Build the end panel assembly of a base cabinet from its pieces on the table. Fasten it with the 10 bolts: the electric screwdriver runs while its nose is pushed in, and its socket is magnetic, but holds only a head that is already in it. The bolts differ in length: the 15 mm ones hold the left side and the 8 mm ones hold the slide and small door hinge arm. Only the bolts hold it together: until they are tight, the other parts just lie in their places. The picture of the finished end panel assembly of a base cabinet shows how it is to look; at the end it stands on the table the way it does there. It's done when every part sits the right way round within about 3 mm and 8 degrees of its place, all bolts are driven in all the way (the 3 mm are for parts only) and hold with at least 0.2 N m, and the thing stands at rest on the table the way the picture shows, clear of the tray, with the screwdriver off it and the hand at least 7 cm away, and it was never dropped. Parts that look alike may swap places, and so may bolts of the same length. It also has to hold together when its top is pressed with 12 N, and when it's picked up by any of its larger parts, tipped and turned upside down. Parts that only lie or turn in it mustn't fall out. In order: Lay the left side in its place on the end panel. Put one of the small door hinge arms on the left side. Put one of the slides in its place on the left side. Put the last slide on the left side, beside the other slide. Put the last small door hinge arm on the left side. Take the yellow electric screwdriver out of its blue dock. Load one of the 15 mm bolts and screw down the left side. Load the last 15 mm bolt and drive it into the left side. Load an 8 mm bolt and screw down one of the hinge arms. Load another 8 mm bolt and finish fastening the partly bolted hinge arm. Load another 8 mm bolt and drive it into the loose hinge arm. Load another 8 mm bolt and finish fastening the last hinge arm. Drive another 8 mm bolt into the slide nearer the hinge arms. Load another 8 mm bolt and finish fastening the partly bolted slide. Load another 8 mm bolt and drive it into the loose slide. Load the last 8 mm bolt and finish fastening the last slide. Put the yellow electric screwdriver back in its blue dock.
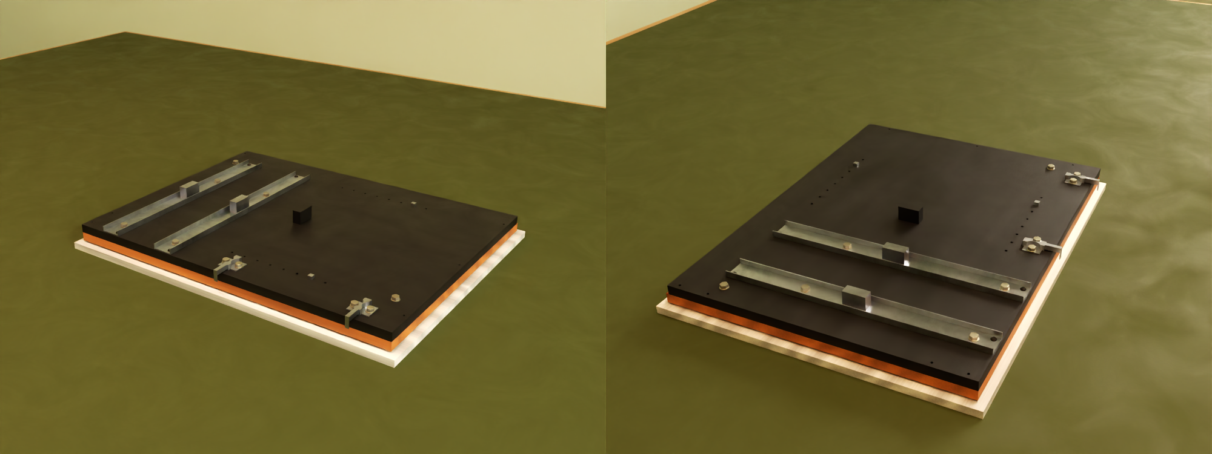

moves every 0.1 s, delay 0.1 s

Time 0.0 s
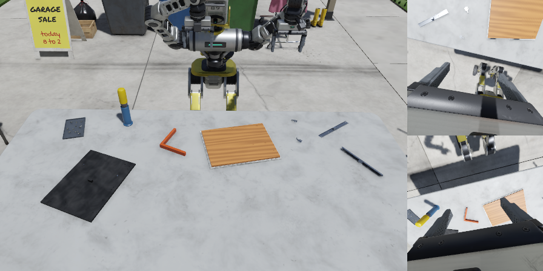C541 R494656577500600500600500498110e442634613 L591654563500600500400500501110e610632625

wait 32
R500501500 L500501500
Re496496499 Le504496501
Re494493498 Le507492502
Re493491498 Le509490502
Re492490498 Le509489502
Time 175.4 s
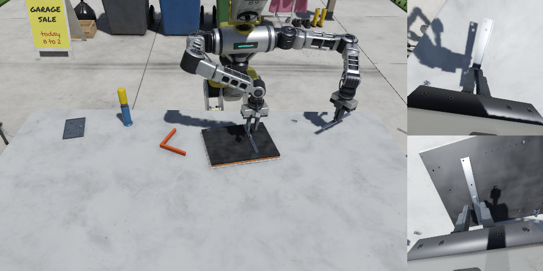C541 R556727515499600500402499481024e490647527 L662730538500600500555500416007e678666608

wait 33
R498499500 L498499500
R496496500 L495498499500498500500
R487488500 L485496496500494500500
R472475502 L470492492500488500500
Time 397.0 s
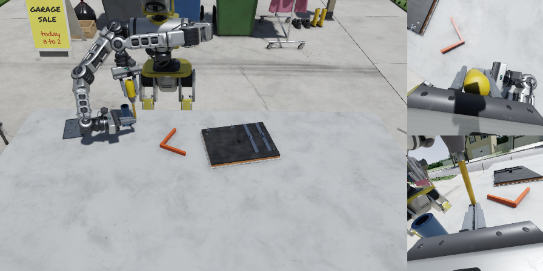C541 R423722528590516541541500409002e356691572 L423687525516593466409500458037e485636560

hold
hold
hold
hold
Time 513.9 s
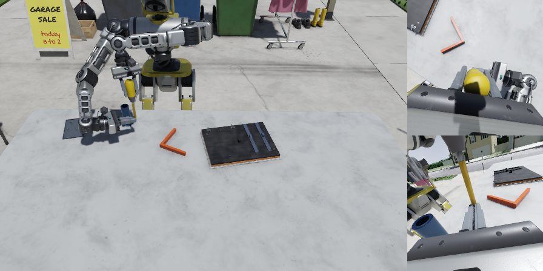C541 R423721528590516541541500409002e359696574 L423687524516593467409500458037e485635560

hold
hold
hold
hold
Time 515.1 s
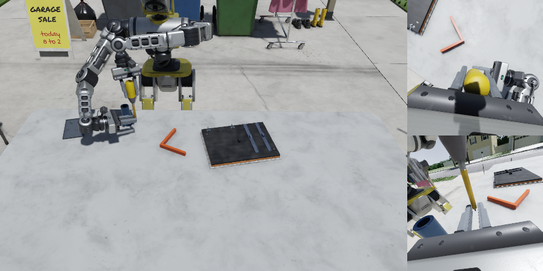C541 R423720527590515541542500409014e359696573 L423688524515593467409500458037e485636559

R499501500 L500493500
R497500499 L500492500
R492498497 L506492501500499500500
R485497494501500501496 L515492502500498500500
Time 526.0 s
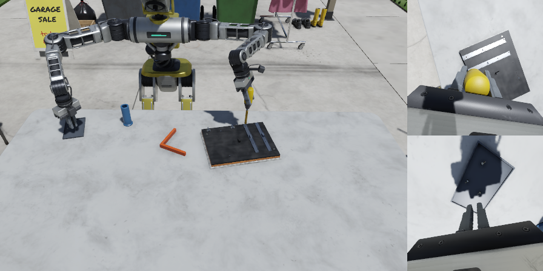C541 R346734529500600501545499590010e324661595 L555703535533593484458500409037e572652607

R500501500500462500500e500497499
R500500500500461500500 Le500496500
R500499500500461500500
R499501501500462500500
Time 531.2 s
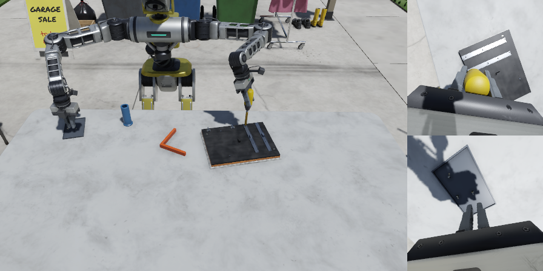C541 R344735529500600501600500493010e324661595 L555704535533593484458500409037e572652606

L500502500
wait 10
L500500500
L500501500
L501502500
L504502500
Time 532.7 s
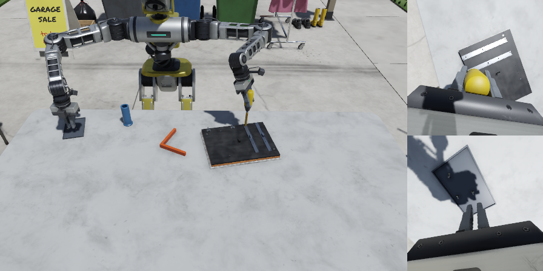C541 R344735529500600501600500493010e324661595 L555705535533593484458500409037e572652606

hold
L501502501
L498502502
L497502503
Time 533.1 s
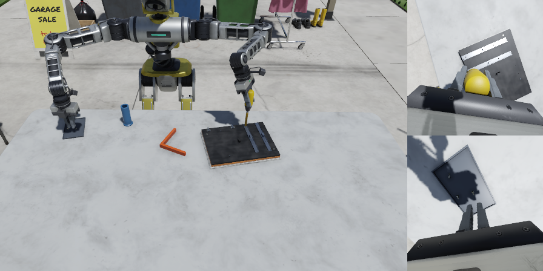C541 R344735529500600501600500493010e324661595 L555705535532593484458499409037e572652607

hold
L500502500
L502502498
L503502496
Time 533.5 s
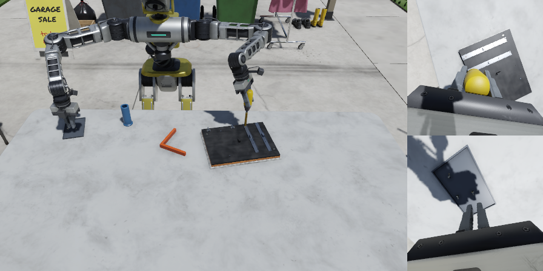C541 R344735529500600501600500493010e324661595 L554706535533593484458499409037e572652607

hold
L502501501
L502501503
L503502504
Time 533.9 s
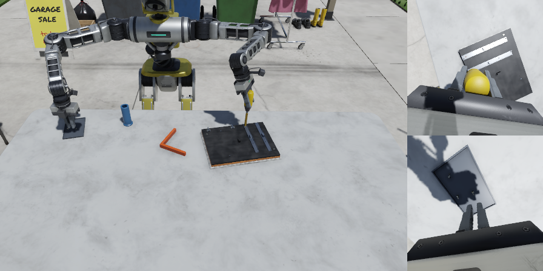C541 R344735529500600501600500493010e324661595 L555706535532593485458500409037e572652606

L502502503
L501501501
L500501500
hold
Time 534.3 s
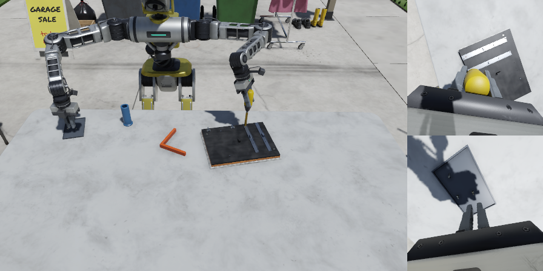C541 R344735529500600501600500493010e324661595 L555706535532593483458498409037e573653608

hold
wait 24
R501503501500501500500
R501507503500503500500 L500502500
R501512506500504500500
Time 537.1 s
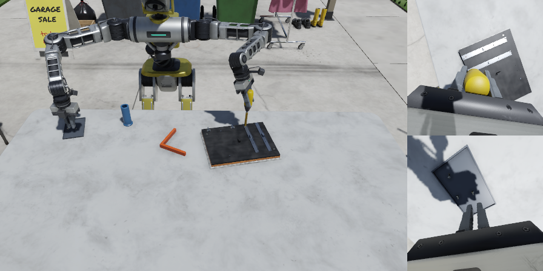C541 R344736530500600501600500492010e324661595 L555706535533593483458499409037e572652607

R501515508500505500500 L500503500
R500514506500504500500 L501504501
R500511502 L501505500
R500508500 L501506500
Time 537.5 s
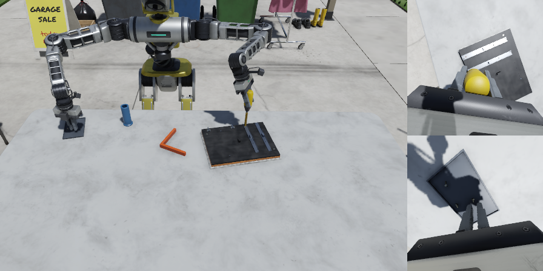C541 R344742532500600501599500486010e324663596 L555706535533593484458499409037e572653607

R500504499
R499502499 L501505501
hold
hold
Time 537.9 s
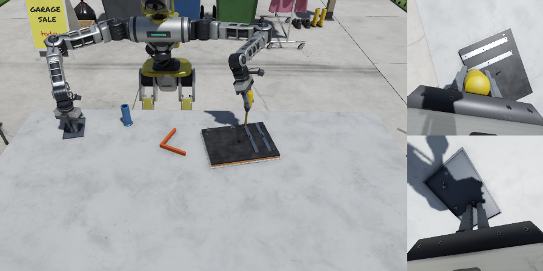C541 R344744532500600501599500486010e324663596 L555707535533593484458499409037e572653607

R501500500500500500497
hold
L501505501
hold
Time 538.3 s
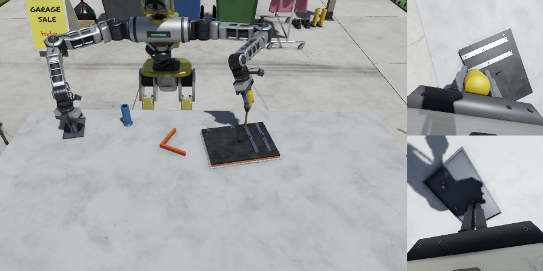C541 R344744532500600501599500486005e324663596 L555707535533593484458499409037e572653607

hold
hold
R500500501
R501500503
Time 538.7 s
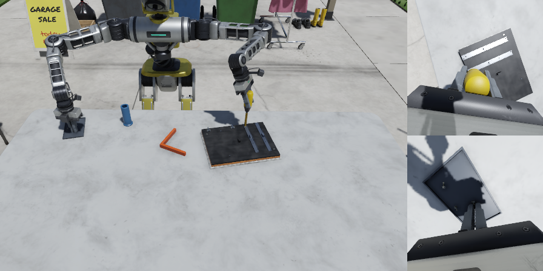C541 R344744532500600501599500486005e324663596 L555707535533593484458499409037e572653607

R501500504
R501500503
R501501503
R500502502 L501504501
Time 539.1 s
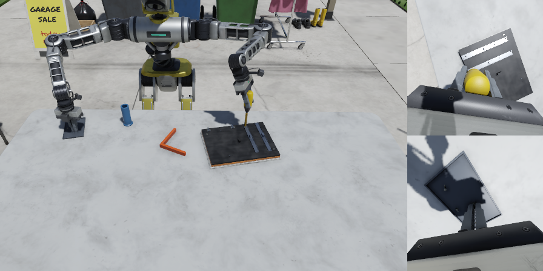C541 R345744534500600501599500486005e323663597 L555707535533593484458499409037e572653607

hold
R500501500
R500501500500500500495
hold
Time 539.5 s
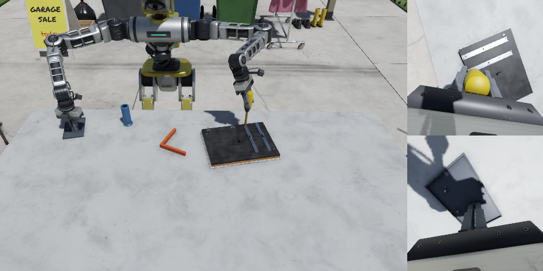C541 R345744534500600501599500486004e323663597 L555707535533593484458499409037e572653607

hold
hold
hold
L501504501
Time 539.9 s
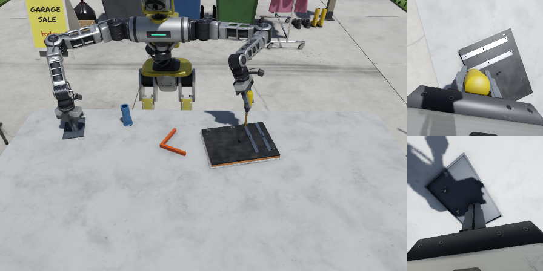C541 R345744534500600500599500486002e323663597 L555707535533593484458499409037e572653607

hold
hold
hold
L501505501
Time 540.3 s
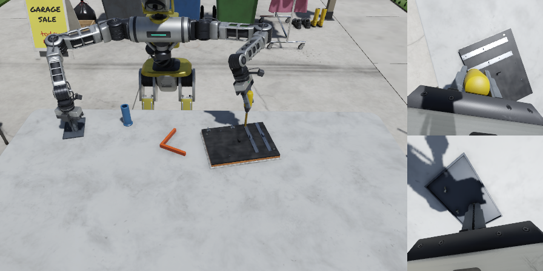C541 R345744534500600500599500486002e323663597 L555707535533593484458499409037e572653607

hold
L501504501
hold
hold
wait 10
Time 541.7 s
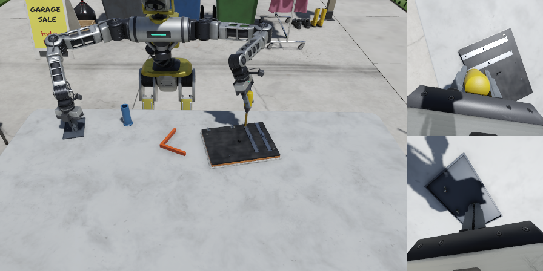C541 R345744534500600500599500486002e323663597 L555707535533593483458499409037e572653607

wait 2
R500500500
R501498501 L501503500
R502494501 L500501500
R503486499501502498500 L500497499
R511480498503505494500 L499492499
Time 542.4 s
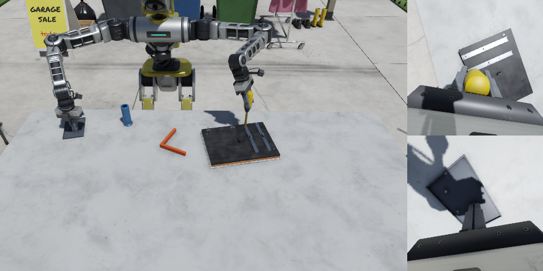C541 R345743534500600501599500486002e323663598 L555707535533593484458499409037e572653607

R531478496508512485500e505494488 L495486499500501500500
R550479495514518478500 L485479499500503500500e497491494
R560480495518521474500 L471480497500505500500
R563483495521522473500 L459482495500507500500
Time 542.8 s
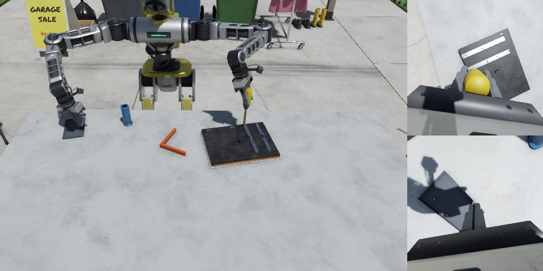C541 R358734533521597511593483468002e325661593 L552702535533593484456500410037e572651605

R560486496524520474500 L451485496500508500500
R558487496526518476500 L448487498500508500500
R558487496528517477500 L445488499500509500500e480484470
R559487496530516477500 L444488499500510500500
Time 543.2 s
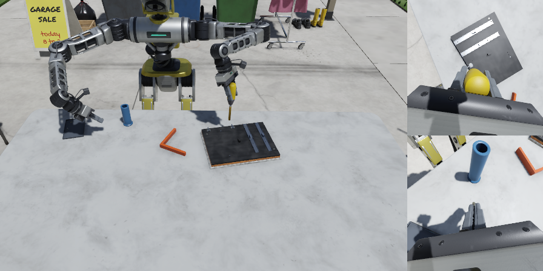C541 R384727531561574529568470433002e334667582 L531695533531593480446500416037e566646594

R560489495532513477500 L446489497500509500500
R559492494531510478500 L450491495500509500500
R552496494525507483500e535525482 L451492495500509501500e471487474
R540498495517504489500 L450491497500509501500
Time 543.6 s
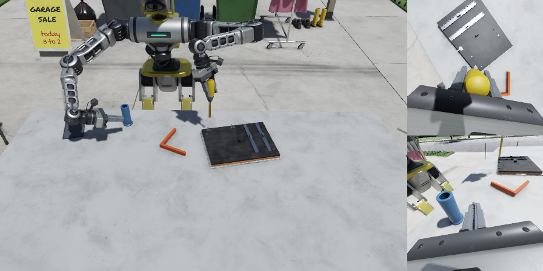C541 R411722529586531540545490411002e348680572 L508691531529593476435501424037e555640580

R525499497509501495500 L449490496500508500500
R512500498 L449491495500508500500
L449492495500509500500
R501500500 L448492496500509501500
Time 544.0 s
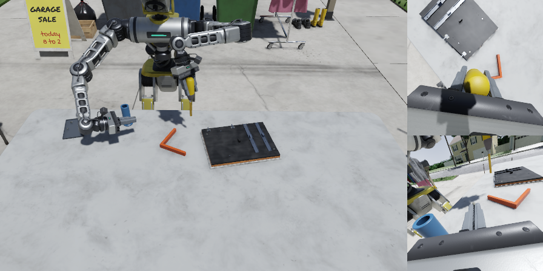C541 R423721527590515542542501409002e357684568 L485687529525593473425501433037e540635569

R500500500 L446492496499509501500e457491485
L445493496499510500500
L446494497500510500500
L448495497500509501500
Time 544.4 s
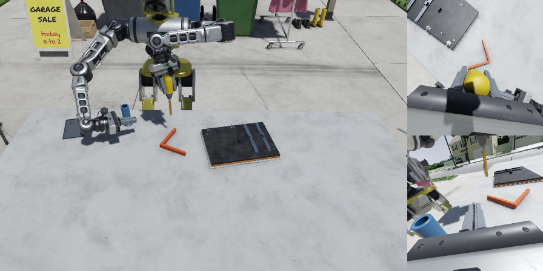C541 R423721527590516542542500409002e357684568 L462684527521593469417500445037e520631562

L449494496499508501500
L451494496499508500500
L456497497500506500500
L463499497500503500500
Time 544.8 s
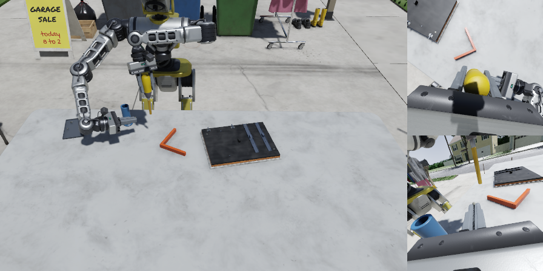C541 R423721527590516542542500409002e357684568 L439682525517593467410500456037e500631559

L471501497
L479501498
L488501499
L495501499
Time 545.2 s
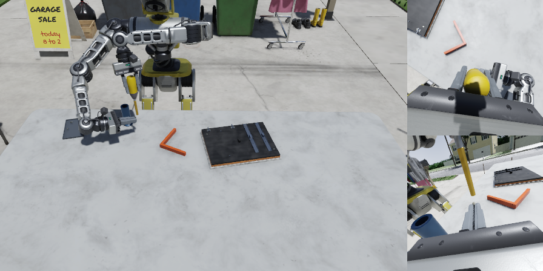C541 R423721527590516542542500409002e357684568 L425682524516593467409501458037e487633560

hold
L500499500
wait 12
L499500500
L499501500
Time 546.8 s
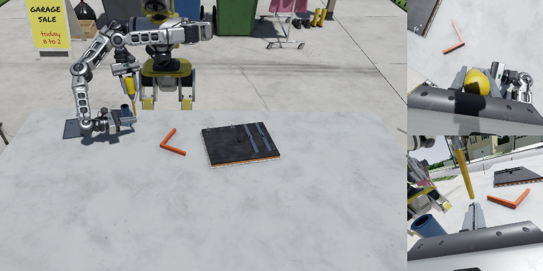C541 R423721527590516542542500409002e357684568 L424683524516593467409500458037e485633560

L499503501
L499505501
L499505500
L499504500
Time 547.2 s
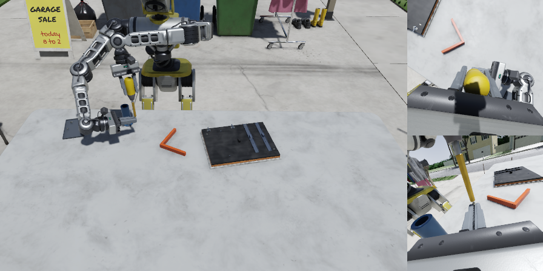C541 R423721527590516542542500409002e357684568 L423685524516593467409500458037e485634560

L500504501
L500504501
R500498500500501499500 L500505500
L499506500
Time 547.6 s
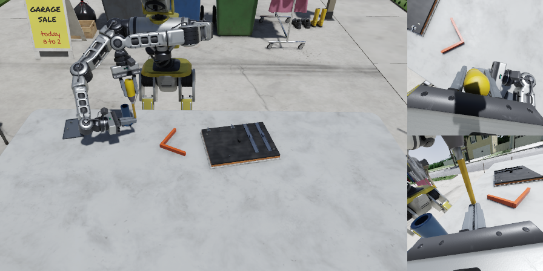C541 R423722527590516541542500409002e357684569 L423686524516593467409500458037e485635560

L499506501
L500506500
hold
R501497500
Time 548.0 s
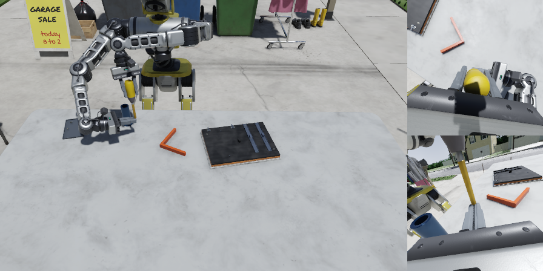C541 R423722527590516541541500409002e356684569 L423688524516593467409501458037e485635560

L500503501
hold
L500503501500501501500
hold
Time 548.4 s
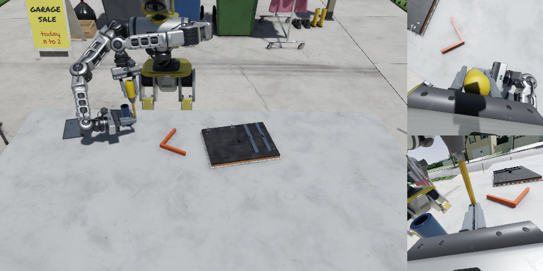C541 R423722527590516541541500409002e357684569 L423687524516593467409501458037e485635560

hold
hold
hold
hold
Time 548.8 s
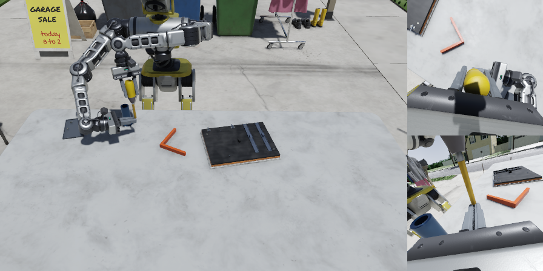C541 R423722527590516541541500409002e357684569 L423687524516593466409500458037e485635560

hold
R501498500500499499515
R501498500500499499512
R500499500
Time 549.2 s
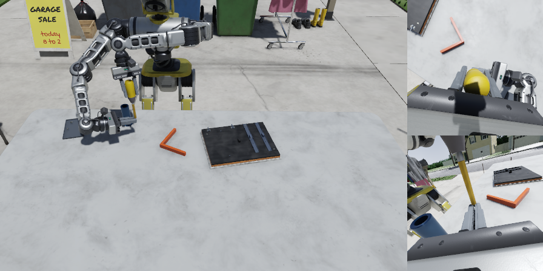C541 R423721527590516541542500409016e357684568 L423687524516593466409500458037e485635560

hold
L500498501
L501496500
R499501500 L502494500
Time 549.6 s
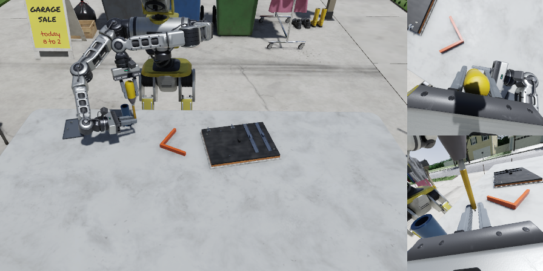C541 R423721527590515542542500409014e357684568 L423689524515593466409500459037e486636559

R497500500 L501492500
R493499498 L503492500
R485498494 L510492498
R476498493497500503496 L521493496500501500500
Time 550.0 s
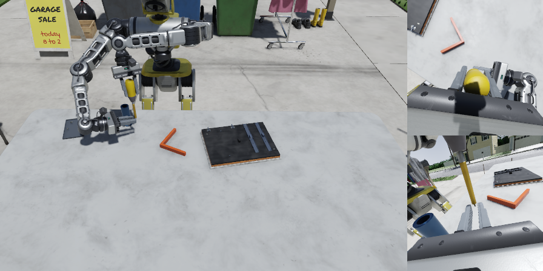C541 R422721527590515541542500409014e357684568 L424686524515593467409500459037e486635560

R466500496489499508500 L532496494500503500500
R456502500482497513500 L540497493500504500500
R451505504476494517500 L546496493500503500500
R448507506473491519500 L549496493500503500500
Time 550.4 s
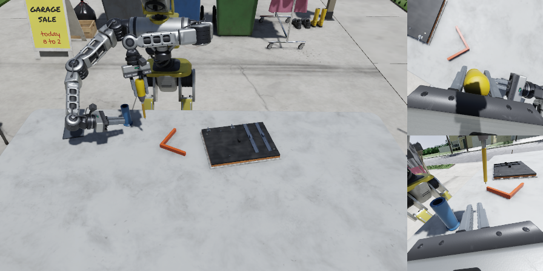C541 R407721525586531540544491411010e351679570 L437684522514593466407500462037e500633558

R447507505473489521500e468470520 L549498493500504500500
R445508503474488522500 L549500492500504499500e545501509
R443508503475486522500 L551501491500503499500
R442509503477485523500 L551502490500503500500
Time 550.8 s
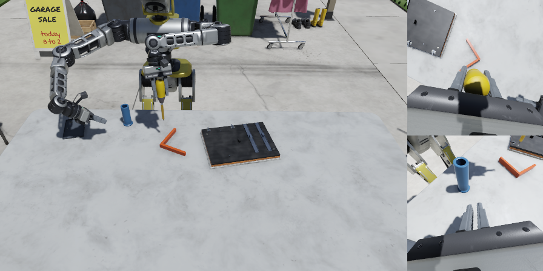C541 R381725527561574529566472430010e334664581 L462684518512593465405500468037e526634563

R443512502479484524500 L550503491501503500500
R442512501480482525500 L550501491501504500500
R438513502482481526500 L550501492500504500500
R439513502485483524500 L551502492500503499500
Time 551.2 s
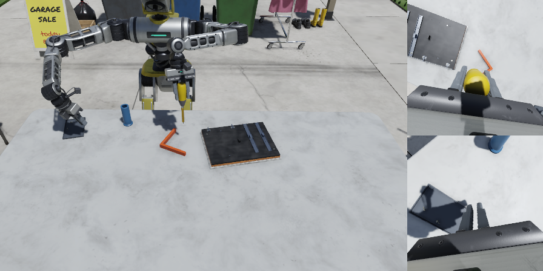C541 R355730528524596512589482459010e326660591 L484685514509593465404499473037e544638571

R447511503490488518500 L551504491500503499500
R460507503495493511500 L550506490500503500500
R477504502 L550507492500504500500e525508524
R490502501e499499501 L549506493500504500500
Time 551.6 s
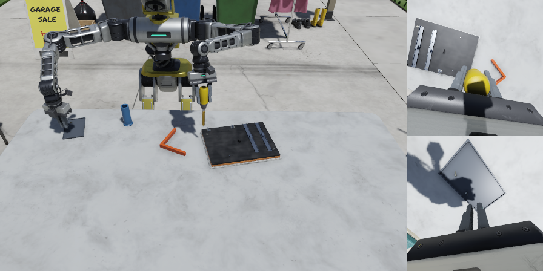C541 R334734529501600501597499475010e323660597 L507688510508593464402500478037e556643581

R496500501500500501500 L548504492500503500500
L548505491500503500500
R501501500500500500500 L546507491500504500500
L545508493499504500500
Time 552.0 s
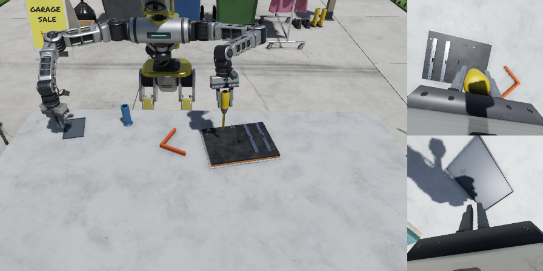C541 R332734529500600501597500475010e323659597 L526690507506593464401500483037e562646587

R500500500 L547509494499503499500
L548510494500503499500
L545510493500503500500
L537510494500503500500
